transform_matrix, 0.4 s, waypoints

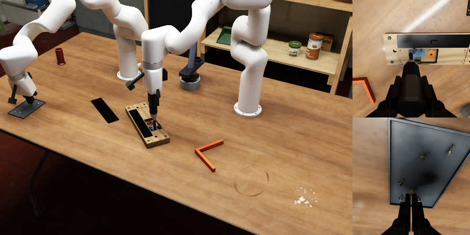R 521 -565 47, -25 -5 -97, 21 -98 0, 2. L 424 50 181, 1 -1 -100, -61 -79 1, 30. Camera 1548 773 1049, -71 -39 -58, -48 88 0
right matrix: 0.944 0.210 -0.254 0.521 0.203 -0.978 -0.054 -0.565 -0.259 0.000 -0.966 0.047; gripper: 0.002
left matrix: 0.789 -0.615 0.005 0.424 -0.615 -0.789 -0.011 0.050 0.011 0.006 -1.000 0.181; gripper: 0.030

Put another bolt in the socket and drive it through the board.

right gripper: 0.000
left matrix: 0.788 -0.616 0.000 0.422 -0.616 -0.788 -0.005 0.051 0.003 0.004 -1.000 0.176; gripper: 0.000
